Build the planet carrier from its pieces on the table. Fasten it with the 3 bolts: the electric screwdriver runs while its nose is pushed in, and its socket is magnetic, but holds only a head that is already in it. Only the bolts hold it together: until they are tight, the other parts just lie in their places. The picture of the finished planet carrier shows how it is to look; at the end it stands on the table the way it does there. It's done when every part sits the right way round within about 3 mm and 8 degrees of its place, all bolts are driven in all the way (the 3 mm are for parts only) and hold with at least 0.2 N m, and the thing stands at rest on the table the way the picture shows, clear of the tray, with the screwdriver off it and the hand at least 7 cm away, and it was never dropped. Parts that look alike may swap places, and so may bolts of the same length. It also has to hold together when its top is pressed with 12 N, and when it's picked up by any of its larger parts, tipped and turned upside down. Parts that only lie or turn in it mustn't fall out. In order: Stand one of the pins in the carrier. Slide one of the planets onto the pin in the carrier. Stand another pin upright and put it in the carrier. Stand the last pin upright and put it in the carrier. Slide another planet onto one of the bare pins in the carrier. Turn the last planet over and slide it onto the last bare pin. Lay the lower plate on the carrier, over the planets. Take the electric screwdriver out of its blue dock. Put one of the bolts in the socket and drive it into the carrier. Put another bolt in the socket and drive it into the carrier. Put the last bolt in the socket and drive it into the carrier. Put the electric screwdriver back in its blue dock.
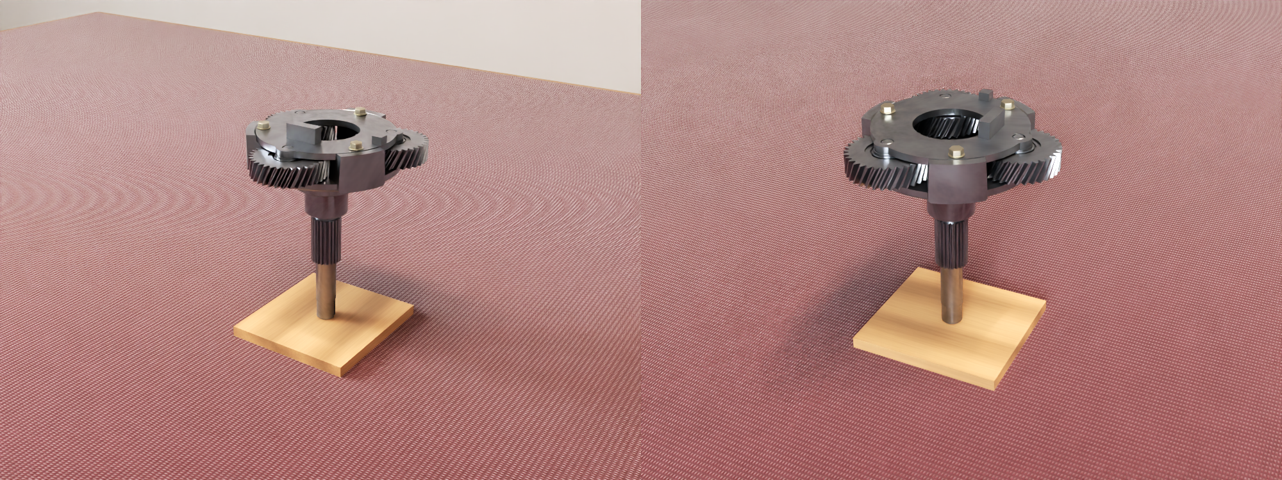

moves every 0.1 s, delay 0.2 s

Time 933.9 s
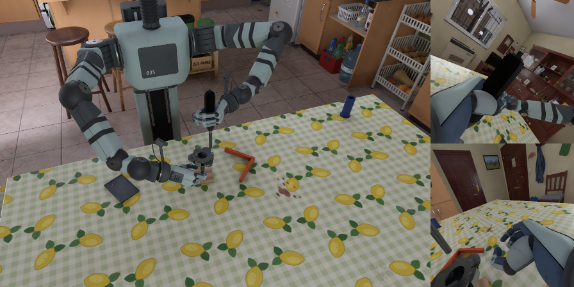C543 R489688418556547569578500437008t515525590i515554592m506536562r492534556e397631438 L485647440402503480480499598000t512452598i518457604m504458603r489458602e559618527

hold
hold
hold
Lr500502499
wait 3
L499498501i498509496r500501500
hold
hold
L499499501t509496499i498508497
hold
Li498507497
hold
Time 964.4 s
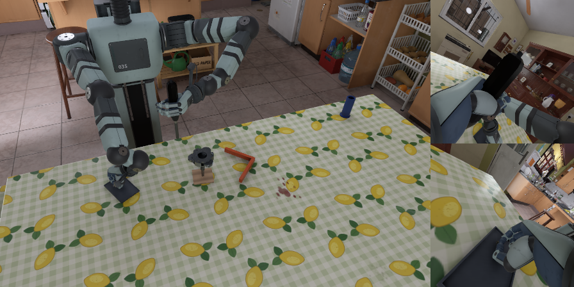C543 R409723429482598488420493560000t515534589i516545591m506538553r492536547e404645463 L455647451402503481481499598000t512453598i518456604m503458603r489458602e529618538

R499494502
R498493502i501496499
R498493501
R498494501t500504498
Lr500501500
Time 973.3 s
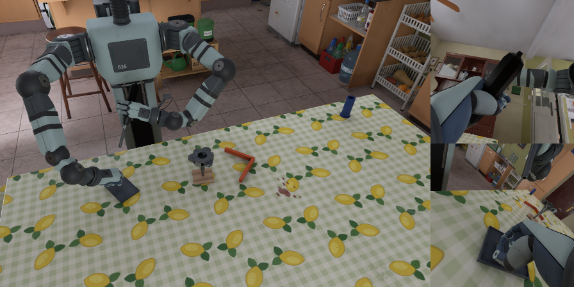C543 R409720429497598522589493545000t515534590i516545591m506538553r492536547e359627449 L415663475411507544538566565000t512453598i518456604m503458603r489458603e508644504

R500498502500515500500
R499497502502513500500
R499495502506511500500
R501494503509509499500
R501492504512507498500
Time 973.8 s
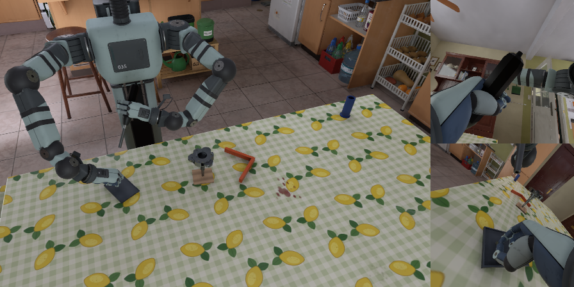C543 R409719429502597525598492520000t515534590i516545591m506538553r492536547e353625449 L414663475411507544538566565000t512453598i518456604m503458603r489458603e508644504

R501490505514505498500
R500490506514504498500
R500490506514504498500
R500490506515505498500
R501490505515505498500
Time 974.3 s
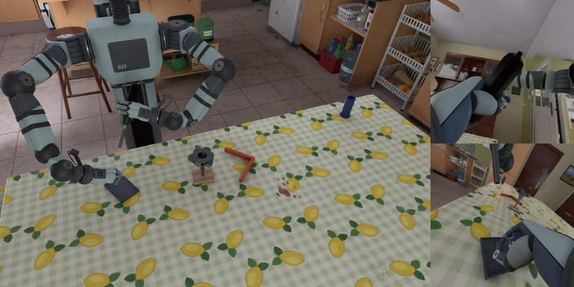C543 R410715431509588546599487507000t515534590i516545591m506538553r492536547e348631450 L414663475411507544538566565000t512453598i518456604m503458603r489458603e508644504

R501491505514504498500
R501492506514504497500
R500491506515505497500t501503498
R500491506515505498500t500501500i501496497m500500501r500500501
R501491506514505498500i501495497
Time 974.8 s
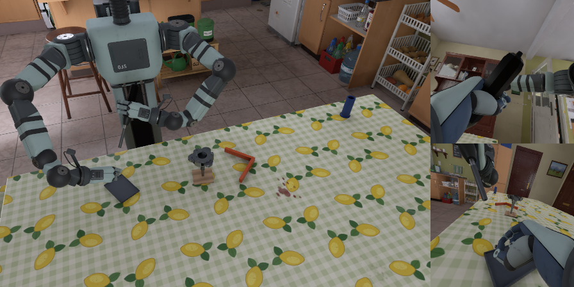C543 R410710434517572567598483494000t515536588i516545592m506538553r492536547e343639451 L414663475411507544538566565000t512453598i518456604m503458603r489458603e508644504

R500502500495498500500t500502500r499500500
R499505498m500500499
Rm500500499r500500499
hold
hold
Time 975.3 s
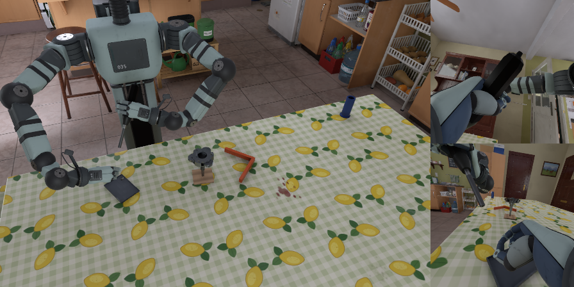C543 R410709434518569570598482492000t515536589i516544591m506538553r491536547e343640451 L414663475411507544538566565000t512453598i518456604m503458603r489458603e508644504

hold
hold
hold
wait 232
B501502500
B504511500
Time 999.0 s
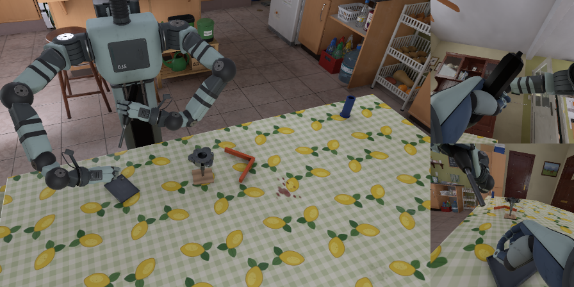C543 R410709435518569570598482492000t515536589i516544591m506538552r492536547e343640451 L414663475411507544538566565000t512453598i518456604m503458603r489458603e508644504

B510524500
B515536500
B519546500
B522553500
B524557500
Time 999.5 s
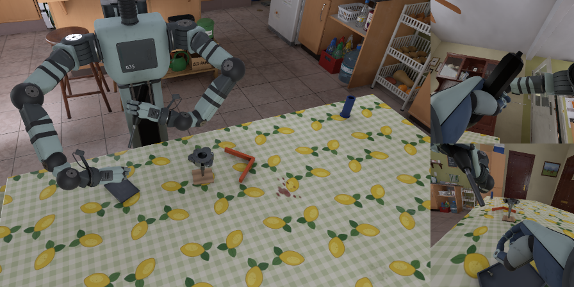C543 R426709434518569570598482492000t515536589i516544591m506538552r492536547e359640450 L430663474411507544538566565000t512453598i518456604m503458603r489458603e524644503

B524557500
B522554500
B519547500
B515538500
B511527500
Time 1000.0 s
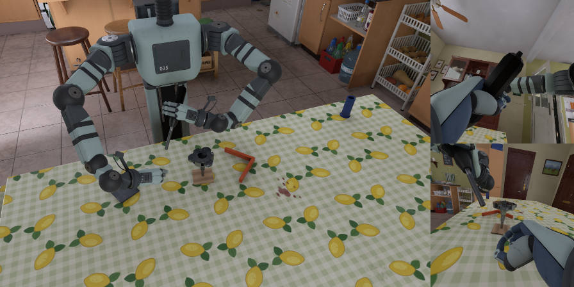C543 R458709433518569570598483492000t515536589i516544591m506538552r492536547e390640449 L462663473411507544538566565000t512453598i518456604m503458603r489458603e555644502

B506514500
hold
hold
hold
hold
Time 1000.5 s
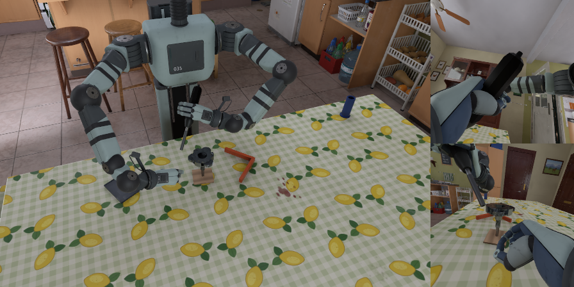C543 R465709433518569570598482492000t515536589i516544591m506538552r492536547e398640449 L469663473411507544538566565000t512453598i518456604m503458603r489458603e563644501

hold
hold
hold
hold
hold
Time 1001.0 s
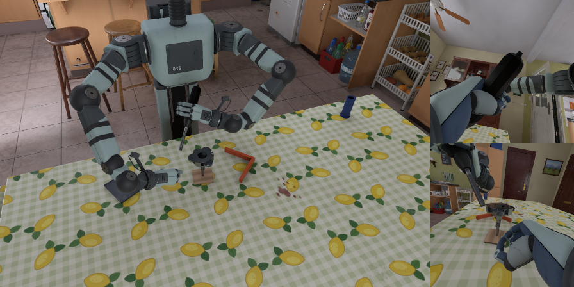C543 R465709432518569570598482492000t515536589i516544591m506538552r492536547e398640449 L469663473411507544538566565000t512453598i518456604m503458603r489458603e563644502

hold
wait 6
R500498502t500504498i501495497m500500501r500500501
R500493503502501502500t501510494i502489493m500499502
R500486503505503505500t502512492i503488491m500500501
R500474504508505510500t503515490i504485489
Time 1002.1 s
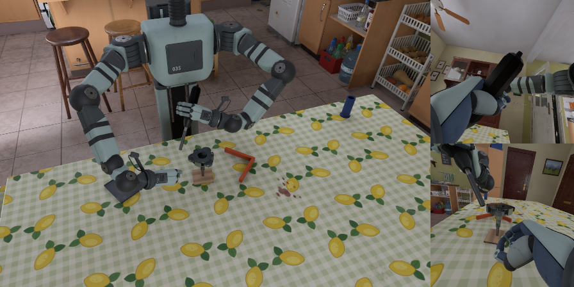C543 R465708433518569570598483492000t515536589i516544591m506538553r492536547e398639449 L469663473411507544538566565000t512453598i518456604m503458603r489458603e563644502

R500464506512506513500m500501498r500500499
R500456507514507516500
R500453508516508518500t503516489i504485488m500500499
R501451506516509518500t502512492i503489492m500500502r500499502
R500451505516509518500t501504498i501496498m500499506r500499504
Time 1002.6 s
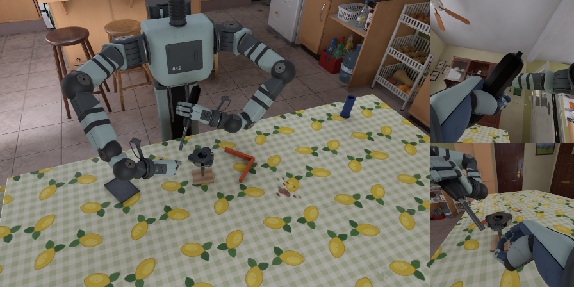C543 R464691435512557581598508480000t515536589i516543591m506538552r492536547e394623450 L469663473411507544538566565000t512453598i518456604m503458603r489458603e563644502

R499451506515510519500t500496501i500504501m500497507r500498508
R498452508514510520500t500497501i500503501m500499507
R497453508514510520500t500495501i499504500m500500505
R497453507514511520500t500498501i499502500r500500502
R497455507513511521500t500498500i499502500
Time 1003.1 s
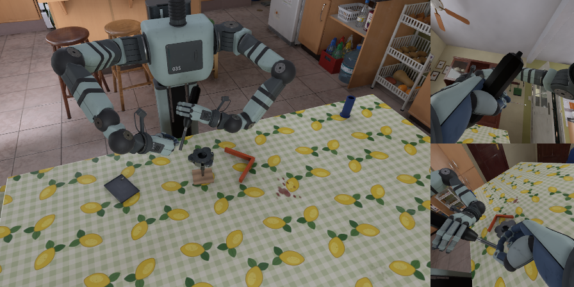C543 R463665439511537592583548471000t515534590i516546592m506536560r492534554e391607456 L469663473411507544538566565000t512453598i518456604m503458603r489458603e563644502

R496458506512511521500t500498500i500502500
R495461505511512522500
R495464505511513522500i500501500
R495468505510513522500
R494472505509513522500t500499500
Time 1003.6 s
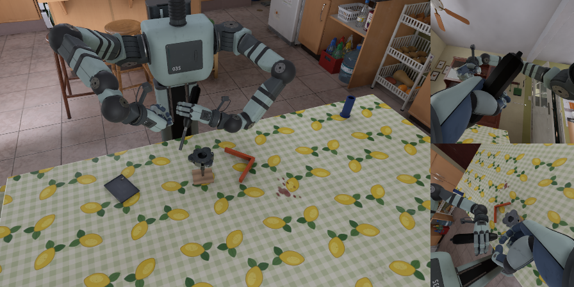C543 R461642441521522595550582470000t515530590i516549592m506537562r492534555e394593463 L469663473411507544538566565000t512453598i518456604m503458603r489458603e563644502

R494479506508513522500
R493486506508513522500i500501500
R492493505507513523500
R491498504506514523500t500499500
R490499504505515523500
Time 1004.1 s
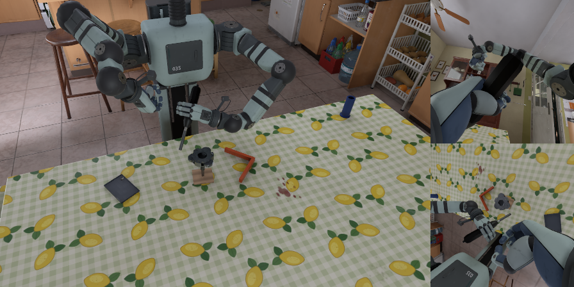C543 R458631443537519591505597478001t515530590i515549592m506537562r492534555e403581470 L469663473411507544538566565000t512453598i518456604m503458603r489458603e563644502

R489499504504515523500i500501500
R489498504503514523500
R488498504502514523500t500499500
R488499503501515523500
R488501503500516523500i500501500
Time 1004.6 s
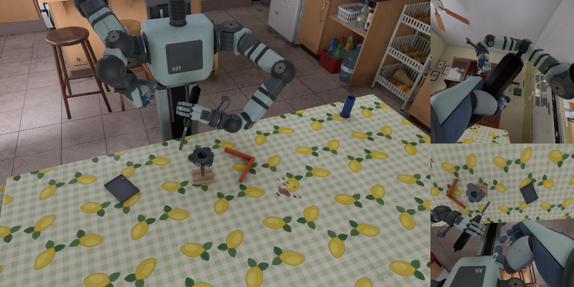C543 R453630444551532580459591490002t515529590i515550592m506537562r492534555e416574478 L469663473411507544538566565000t512453598i518456604m503458603r489458603e562644502

R487506503499515522500
R486513502498515522500t500499500
R484522501497516523500
R483528501496516523500
R484532501496516522500
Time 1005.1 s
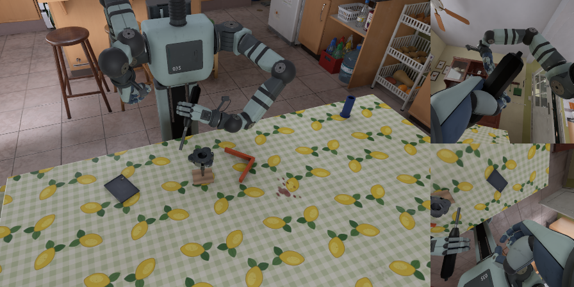C543 R446635444554555563425566506004t515528590i515551592m506537562r492534555e429573482 L469663473411507544538566565000t512453598i518456604m503458603r489458603e563644502

R485534502495516521500
R484536502494515521500
R483539501493514521500
R483542500492514520500e485514480
R484544500491514519500
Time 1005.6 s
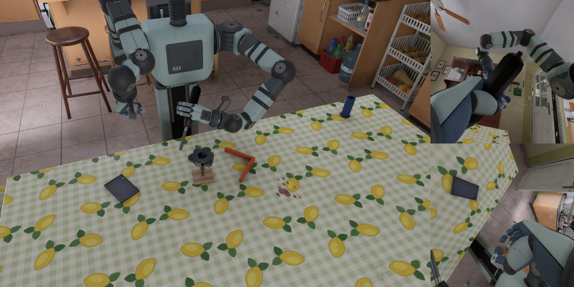C543 R437654443542580542410534527004t515527590i515551592m506537562r492534555e425578474 L469663473411507544538566565000t512453598i518456604m503458603r489458603e563644502

R485545500490514519500
R485545500490514519500
R485545500489514518500
R485544499488514518500
R485544499487514518500
